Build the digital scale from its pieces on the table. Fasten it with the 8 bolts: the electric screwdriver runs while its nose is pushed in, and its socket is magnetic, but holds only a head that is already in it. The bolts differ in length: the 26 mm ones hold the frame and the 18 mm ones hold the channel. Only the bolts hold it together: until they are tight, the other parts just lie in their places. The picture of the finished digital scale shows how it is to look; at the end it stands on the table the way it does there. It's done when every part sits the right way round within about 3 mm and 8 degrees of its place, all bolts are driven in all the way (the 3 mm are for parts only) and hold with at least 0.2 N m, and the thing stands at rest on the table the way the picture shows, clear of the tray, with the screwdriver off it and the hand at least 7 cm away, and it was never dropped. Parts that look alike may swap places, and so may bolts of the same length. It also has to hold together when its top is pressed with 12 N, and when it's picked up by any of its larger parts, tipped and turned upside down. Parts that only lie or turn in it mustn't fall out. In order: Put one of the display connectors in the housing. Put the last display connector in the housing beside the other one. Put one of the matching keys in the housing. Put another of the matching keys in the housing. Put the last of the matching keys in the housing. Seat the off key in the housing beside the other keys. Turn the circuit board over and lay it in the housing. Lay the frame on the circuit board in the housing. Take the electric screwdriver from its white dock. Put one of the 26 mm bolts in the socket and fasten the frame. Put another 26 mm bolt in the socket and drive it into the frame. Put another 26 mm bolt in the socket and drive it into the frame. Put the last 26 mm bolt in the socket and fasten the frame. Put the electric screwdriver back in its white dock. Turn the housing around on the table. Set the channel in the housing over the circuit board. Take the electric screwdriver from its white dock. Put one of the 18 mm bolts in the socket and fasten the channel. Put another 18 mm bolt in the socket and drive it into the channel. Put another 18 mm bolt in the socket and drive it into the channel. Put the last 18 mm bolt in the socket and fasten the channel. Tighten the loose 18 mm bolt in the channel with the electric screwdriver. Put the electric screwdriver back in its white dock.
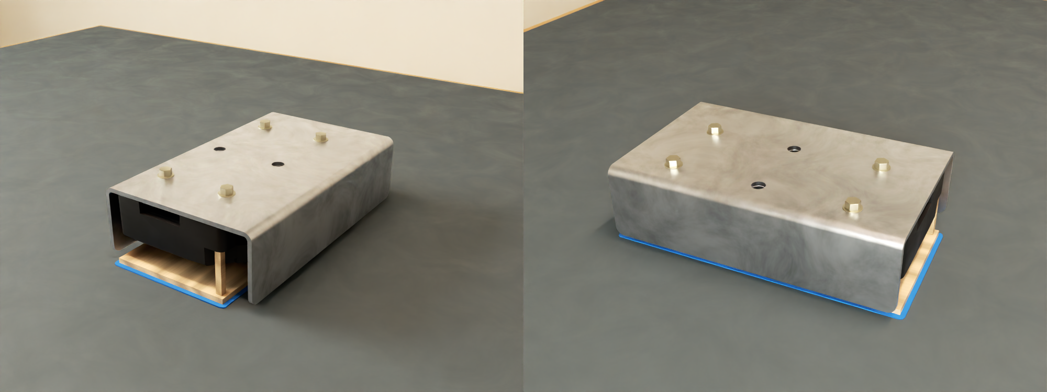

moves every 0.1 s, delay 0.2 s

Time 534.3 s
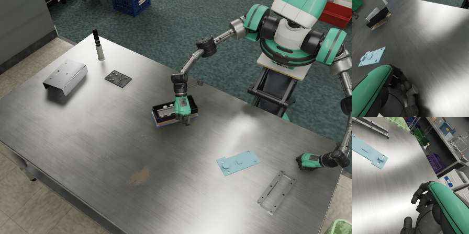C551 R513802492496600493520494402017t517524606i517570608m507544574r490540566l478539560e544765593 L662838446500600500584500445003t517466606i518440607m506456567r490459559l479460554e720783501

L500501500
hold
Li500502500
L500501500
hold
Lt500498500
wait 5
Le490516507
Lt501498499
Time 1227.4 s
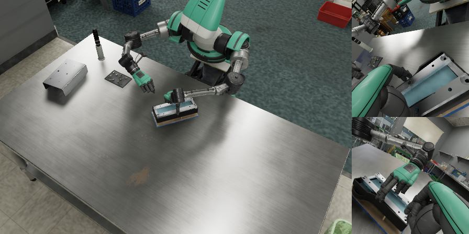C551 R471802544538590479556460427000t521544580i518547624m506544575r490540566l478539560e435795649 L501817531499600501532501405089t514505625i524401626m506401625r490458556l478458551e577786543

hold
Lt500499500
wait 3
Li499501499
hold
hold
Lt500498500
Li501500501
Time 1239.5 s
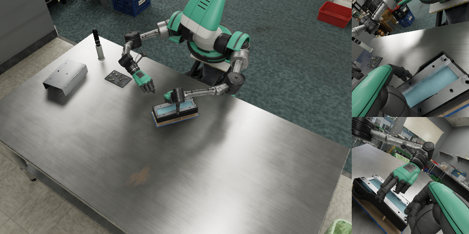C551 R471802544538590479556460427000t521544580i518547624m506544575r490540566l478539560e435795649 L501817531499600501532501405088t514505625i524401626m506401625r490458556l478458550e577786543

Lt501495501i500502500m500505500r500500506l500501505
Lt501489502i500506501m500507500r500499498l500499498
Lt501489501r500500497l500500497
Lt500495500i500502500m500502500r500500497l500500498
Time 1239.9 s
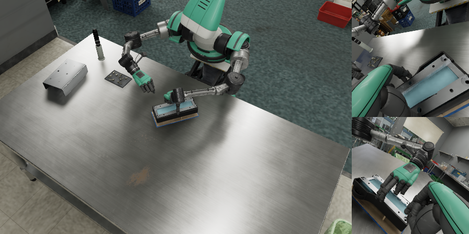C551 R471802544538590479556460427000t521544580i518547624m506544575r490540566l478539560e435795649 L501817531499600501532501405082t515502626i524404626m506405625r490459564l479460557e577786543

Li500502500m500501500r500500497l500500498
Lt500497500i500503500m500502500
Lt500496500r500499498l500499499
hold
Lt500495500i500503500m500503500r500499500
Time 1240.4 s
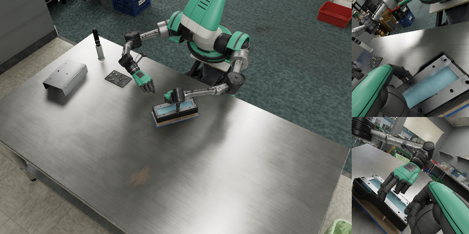C551 R471802544538590479556460427000t521544580i518547624m506544575r490540566l478539560e435795649 L501817531499600501532501405077t515499625i524406626m506408625r490459559l479460554e577785543

hold
Lt501495500i500503500m500503500
Lt501494500i500504500m500504500
Lt501493500r500500499l500500499
Lt500493500i500504500m500505500r500499498
Lt500493501l500499498
L501502499r500499498
Ll500499498
L502503500
Lr500500499
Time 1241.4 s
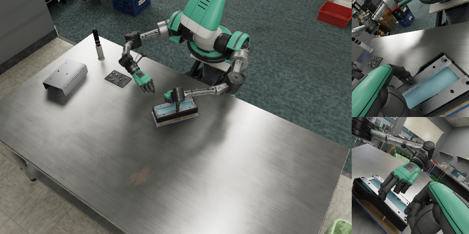C551 R471802544538590479556460427000t521544580i518547624m506544575r490540566l478539560e435795649 L501816531499600501532501405066t515492625i524412626m506409625r490457557l479458552e577785543

hold
Lt501498500i500500501m501503500r500500501l500501501
Lt501505500i500494501m501497500r500501502l501502503
Lt501513499i500489500m501491500r500501505l501503505
L501503499t501514499i500488499m500490500r500502507l500501505
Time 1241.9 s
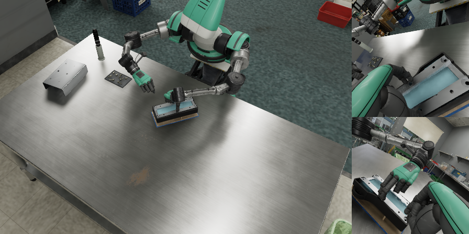C551 R471802544538590479556460428000t521544580i518547624m506544575r490540566l478539560e435795649 L501816531499600500532501405068t514493625i524411626m506409625r490457557l479459552e577785542

Lt501513499i500492499l500501503
Lt501507499i500497500r500501504l500500502
Lt500501500l500500503
Lt500498500i500501500r500500502
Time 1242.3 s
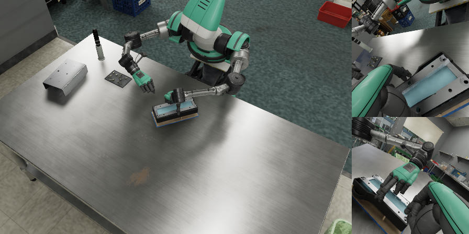C551 R471802544538590479556460427000t521544580i518547624m506544575r490540566l478539560e435795649 L501817531500600501532501405095t515509624i524398625m506400625r490460564l479461557e577786542

Lr500500501
L499500500t500499500
hold
hold
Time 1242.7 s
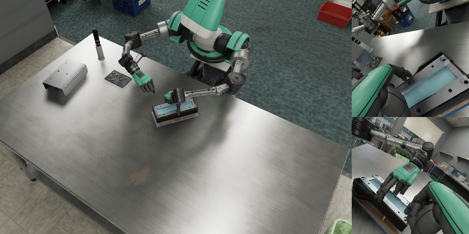C551 R471802544538590479556460427000t521544580i518547624m506544575r490540566l478539560e435795649 L501817531499600501532501405093t515507624i524399626m506399625r490460566l479461559e577786542

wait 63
L500500499
L500500498
L501499497
L502499497
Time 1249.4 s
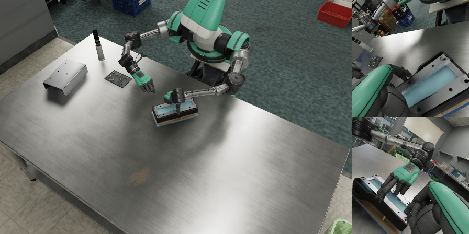C551 R471802544538590479556460427000t521544580i518547624m506544575r490540566l478539560e435795649 L501817531499600501532501405093t515507624i524399625m506399625r490460566l479461559e577786543

hold
L500500503i500501500
L499500505
hold
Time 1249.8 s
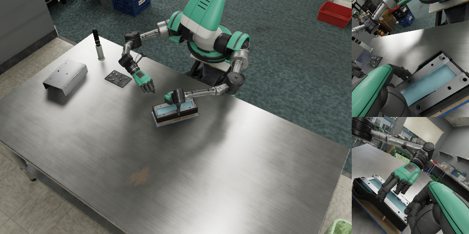C551 R471802544538590479556460427000t521544580i518547624m506544575r490540566l478539560e435795649 L501817530499600501532501405093t515507624i524399625m506399625r490460566l479461559e577786543

hold
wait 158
L505496501e506496498
L511494502
L518495505
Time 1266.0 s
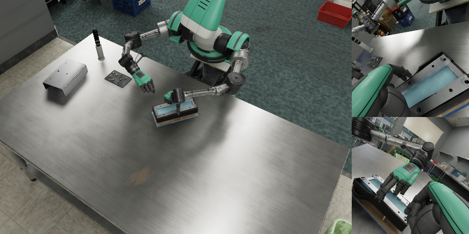C551 R471802544538590479556460427000t521544580i518547624m506544575r490540566l478539560e435795649 L501817531500600501532501405093t515507624i524400625m506399625r490460566l479461559e578785542

L523498507
L526499507
L525499507
L521500507
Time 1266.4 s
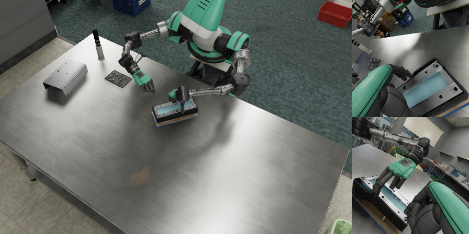C551 R471802544538590479556460428000t521544580i518547624m506544575r490540566l478539560e435795649 L509816533499600500532501405093t515507624i524400625m506399625r490460566l479461559e589786540

L517501506
L510503504
L503505501
hold
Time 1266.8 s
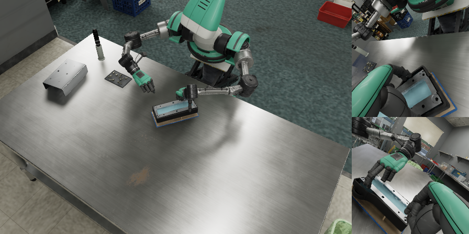C551 R471802544538590479556460427000t521544580i518547624m506544575r490540566l478539560e435795649 L518816536499600501532501405093t515507624i524400625m506399625r490460566l479461559e597788540

L500501500
Le501496500
hold
hold
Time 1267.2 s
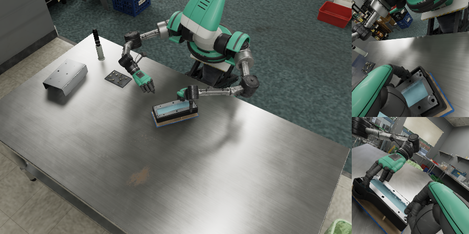C551 R471802544538590479556460427000t521544580i518547624m506544575r490540566l478539560e435795649 L518817536499600501532501405093t515507624i524399625m506399625r490460566l479461559e597788540

hold
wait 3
L500500499
L501500498
hold
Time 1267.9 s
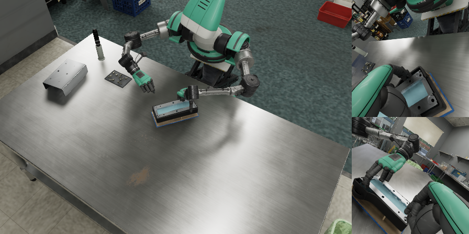C551 R471802544538590479556460427000t521544580i518547624m506544575r490540566l478539560e435795649 L518817536499600501532501405093t515507624i524399625m506399625r490460566l479461559e597788540

L501499499
L500499499
hold
hold
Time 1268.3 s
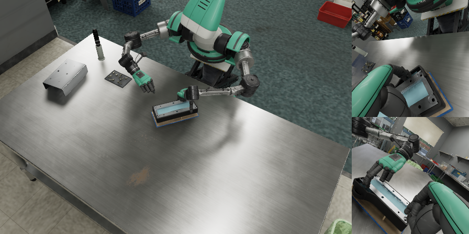C551 R471802544538590479556460427000t521544580i518547624m506544575r490540566l478539560e435795649 L518817535499600501532501405093t515507624i524399625m506399625r490460566l479461559e597788540

L501500500
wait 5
L500499501
L499498504
L499498504
hold
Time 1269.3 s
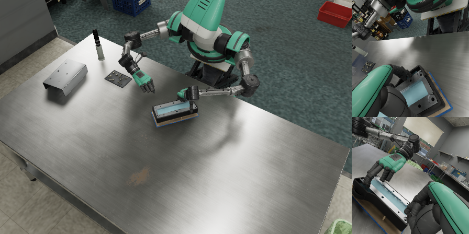C551 R471802544538590479556460427000t521544580i518547624m506544575r490540566l478539560e435795649 L518817535499600501532501405093t515507624i524399625m506399625r490460566l479461559e597788540

hold
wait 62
L500495501
L500484501
L500476501
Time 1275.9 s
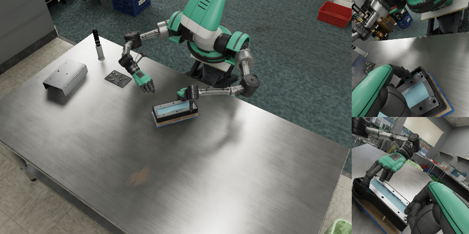C551 R471802544538590479556460427000t521544580i518547624m506544575r490540566l478539560e435795649 L518816536499600501532501405093t515507624i524399625m506399625r490460566l479461559e597787540

L500474501
L500479501
L500489500
hold
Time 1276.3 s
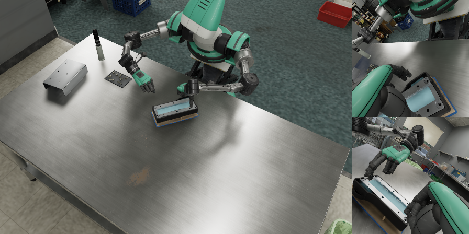C551 R471802544538590479556460428000t521544580i518547624m506544575r490540566l478539560e435795649 L518806537499600501532501405093t515507624i524399625m506399625r490460566l479461559e595784540

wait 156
Lt504498501i500501500
Lt527483501i500507498m500503498r500500503l500500501
Lt552452490i499516491m499508495r499496514l498499507
Lt551426470i499515485m499513489r498483526l495492519
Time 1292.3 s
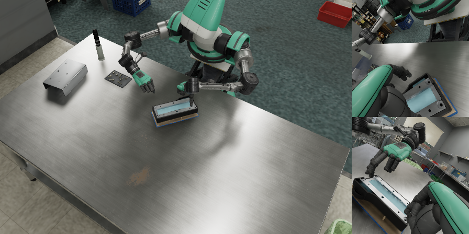C551 R471802544538590479556460427000t521544580i518547624m506544575r490540566l478539560e435795649 L518806536499600501532501405091t518506625i524401625m506399625r490460566l479461560e595783540

Lt522420457i500510485m499512489r497470530l492481525
Lt498443464i500502491m500505494r498472521l494476521
Lt489471481i500499496m500503496r499482511l494483510
Lt495489492i500500497m500501498r500489505l495492505
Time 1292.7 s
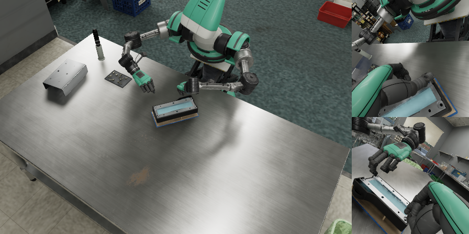C551 R471802544538590479556460427000t521544580i518547624m506544575r490540566l478539560e435795649 L518806536499600501532501405000t575423591i523419609m505414613r488438598l475448583e595783540

Lt496496498l497494502
Lt497499500
Rt500501501i499502501
Rt500501509i498512503 Ll500499500
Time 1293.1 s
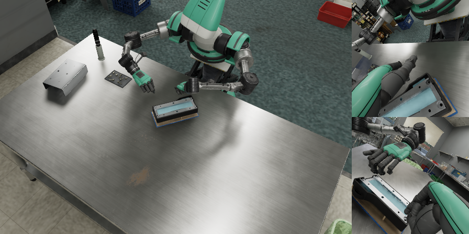C551 R471802544538590479556460427000t521544580i518547624m506544575r490540566l478539560e435795649 L518806536499600501532501405000t566404579i523419605m505416611r487423605l469433591e595783540

Rt498489532i497530504
Rt495463542i496548501
Rt495447530i500546496
Rt497456510i501530495l501500500
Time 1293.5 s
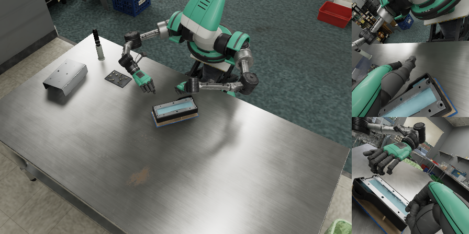C551 R471802544538590479556460427000t520540603i515566628m506544575r490540566l478539560e435795649 L518806536499600501532501405000t564405579i523419605m505416611r487422605l468432591e595783540

Rt499478500
Rt500493499i500507498
Rt500497499
hold
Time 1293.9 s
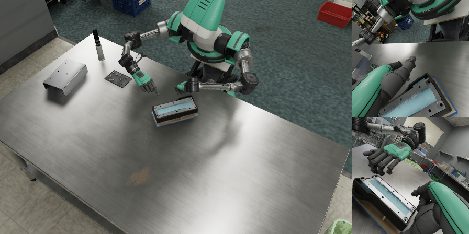C551 R471802544538590479556460427067t515490624i515601625m506544575r490540566l479539560e435795649 L518806536499600501532501405000t564405579i523419605m505416611r487422605l468432591e595783540

hold
hold
R499497501t500504501i500496501 L500497502500497499500i500513492m500515492r500514492l502511493
R497492503501499500500t500509503m500500499r500500499l500500499 L498491506500492496500i499523482m500525481r501523481l502518484
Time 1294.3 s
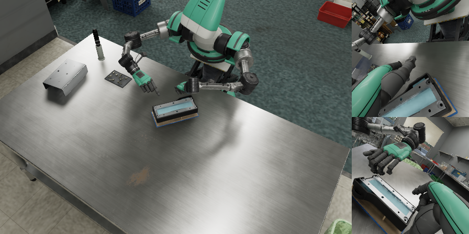C551 R471802544538590479556460427071t515488623i515605624m506544575r490540566l479539560e435795649 L518806536499600501532501405000t564405579i523419605m505416611r487422605l468432591e595783540

R494485506t500513504i500490503m500500497r500500497l500500498 L496484510501487493500i499518485m500520484r501518484l502514487e498488501
R490478508502499500500t499500500i500499500m500500499r501500500l501500500 L493479514502482490500i500502498m500502498r500502498l501501499
R488472510502498500500i500501500m500500501r500500501l500500501 L492476516503478488500t499499500i501502498m500502498r500501498l500501499
R488470510503498500500l500500501 L493476516503477487500t497498500r500502498
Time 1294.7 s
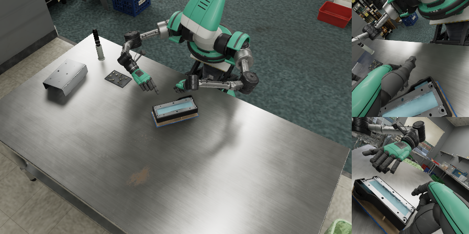C551 R469797545538591480557461427058t516498626i515598626m506544573r490540564l479539558e435792649 L517801539507600503546499411000t564405579i522440589m505439594r488443588l471448577e594779540

R488470510503498500500t500503499i500500499 L493475515502477488500t495497499i500503497m500503497r500502497l500501498
R489471511503498500500t500510500i500492500 L492474515502476488500t495498499i500503497m500503496r500502497l501501498e496481503
R490475511503498500500t501511498i500489497e501484497 L491474516503477488500t496498499i500502497r500502497
R491480510503498500500t500511492i500490492 L490473516505478487500t496499499
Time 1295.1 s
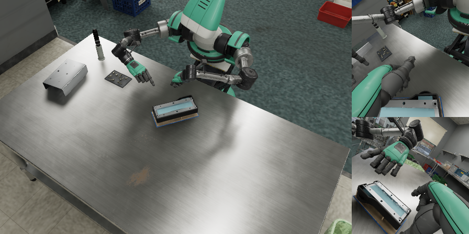C551 R463785550538591485559464428060t515496624i515597626m506544574r490540566l479539560e435786647 L514790547523597512573491432000t560402579i523441588m505440593r488444588l470448577e592772541

R493480510502499501500t500513485i500489485 L489469518507479487500t498499500i500500501m500500501r500500501l500500501
R494487509502499501500t501510485i501489485 L490470519510480486500t502501501i500493509m500495508r500494508l499495506
R495488507t501510490i501490491 L491468518512483487500t507503501i500486514m500483517r500483517l499490512
R496489506502499501500t501511496i501490497 L492469518513486489500t507503501i500483513m500481516r499484515l498488511
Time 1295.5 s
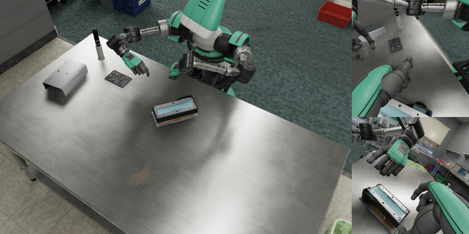C551 R459776554538592489560467428034t515513613i515581614m506544574r490540566l479539560e436781646 L510777555535589531588480458000t556401578i523443587m505442591r488445586l471449576e586764544

R496489507t501510498i501490499 L493470519514489490500m500486509r498488508l498488508
R498489507502499501500t501510500i501489500 L494472518514491491500i500490505m500489505r499490505l498492504
R497490507t501506500i501495500 L493472518516493492500i500493503r499493503
R497490508i501496500 L492470520519494493500l500498501
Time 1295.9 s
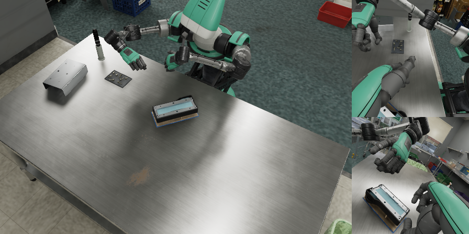C551 R457771557537592492562469428016t517525606i517568608m506544574r490540566l479539560e436778646 L506763564540573555591472471000t564404579i523425602m505422609r487428603l469434589e580761547

R496489509502499501500i500498499 L491469521522495494500
R497488509t500501498i501491497m500500498r500500499l500500499 L490468521524498495500e481516501
R497487510502499501500t500509495i502486493m500500497r500500497l501500497e501490502 L490470520526501497500e476526500
R495487513503499502500t501512494i503487493m500500497 L490473519527503499500e478530500
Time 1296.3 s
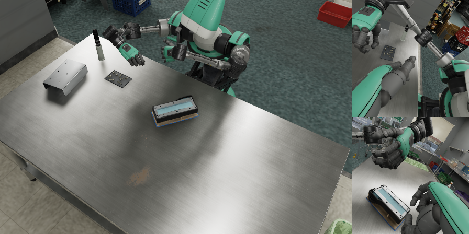C551 R456767561536593495563471428008t518530607i518562608m506544574r490540566l479539559e436776646 L502749573541550577591472470000t564404580i523419604m505417611r487422606l468431591e573763548

R495481519503499503500t500499502i499507503m500500502r500500502l500500501 L492472519526504502500e482527502
R495481524505499503500t500495504i498511506m500500502r500500502l500500502 L493476519526505503500e481531503
R495478526505499503500m500500503r500500502 L493476518526505503500e480533506
R495482524505499504500m500500501l500500501 L492477518526505502500e478537509
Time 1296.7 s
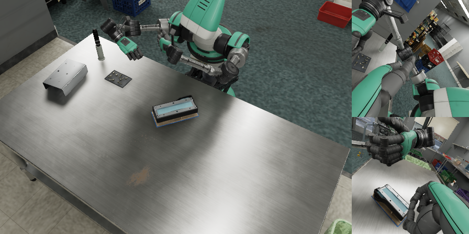C551 R453760568533594499565476427000t518536604i520556605m506543573r490540565l479539558e437770648 L498735582545517588589487457000t564404580i523419605m505417611r487422606l469431591e564775549

R496485520504499503500 L493478517524504502500e478534512
R497489515503499502500 L495484513519503502500
R499492510502499502500 L498489509512502501500
L500496504506501500500
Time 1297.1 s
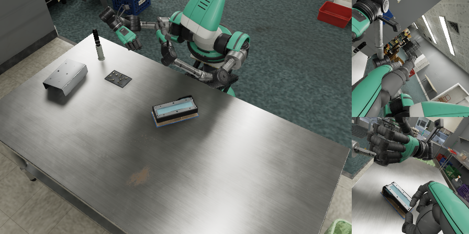C551 R451753578529596505566484427005t518532606i518561608m506543574r490540566l478539560e437765650 L495725589551488585586508449000t564404580i523419604m505416611r487422606l469431591e555788553

R501499500
hold
hold
hold
